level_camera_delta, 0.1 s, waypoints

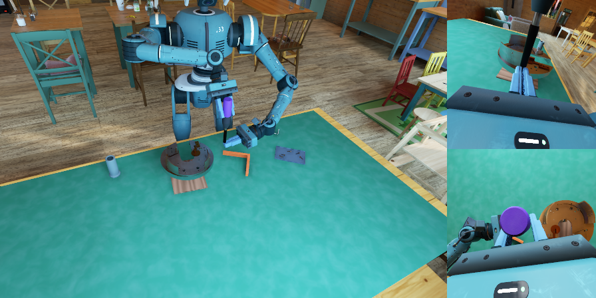R 47 571 856, 26 82 -51, -89 0 -45, 35. L 56 729 863, -89 17 -42, -43 0 91, 3. Base. Camera 876, 4 66 75, 100 -6 0

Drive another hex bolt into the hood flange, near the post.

R499498500500486500466 L500500501500500500498 B500500500
